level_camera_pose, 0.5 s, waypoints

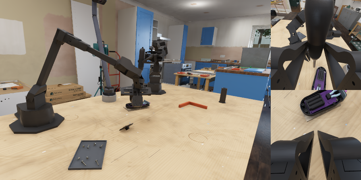R 9 263 810, -2 84 55, 100 -3 8, 8. L 37 45 878, -70 33 -63, -68 -4 74, 32. Camera 337, 1 23 97, 100 -4 0
R502566452498584555600497508008 L509511469430533437432496574032

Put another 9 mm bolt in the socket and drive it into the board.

R496564424507595530600493498008 L524503461440535428421492561027
